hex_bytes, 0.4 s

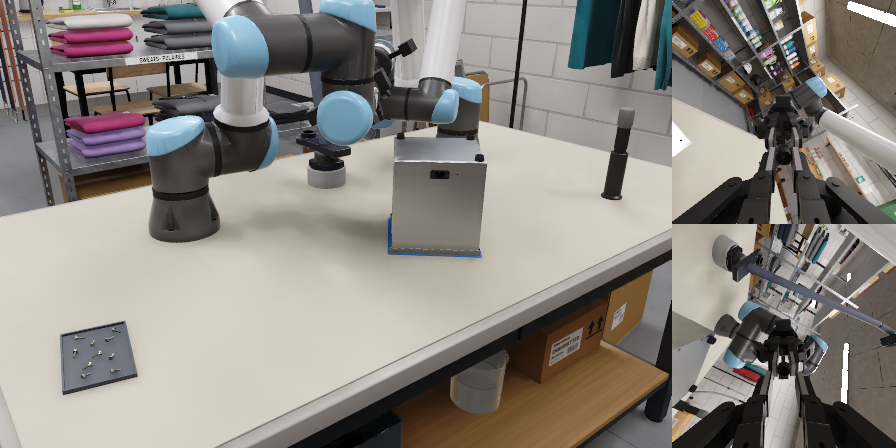R 50 191 1099, 14 -1 99, -49 -87 6, 25. L 59 191 1165, -15 0 -99, -49 -87 7, 16. Camera 521, 0 39 92, 100 0 0

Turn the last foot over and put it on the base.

8008007FF800800800B4F80180C840800800800E21
